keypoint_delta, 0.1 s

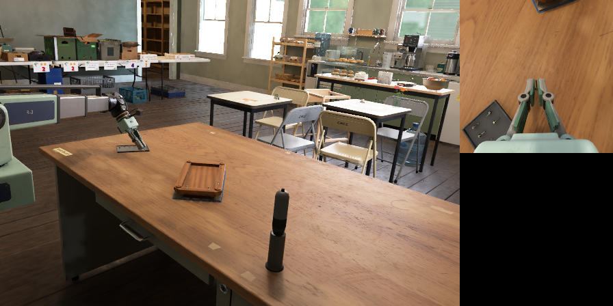R -366 517 1638, 58 78 -23, -37 0 -93, 6. Base. Camera 578, 2 31 95, 100 -6 0

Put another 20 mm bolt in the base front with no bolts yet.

R553478435465524510469524520
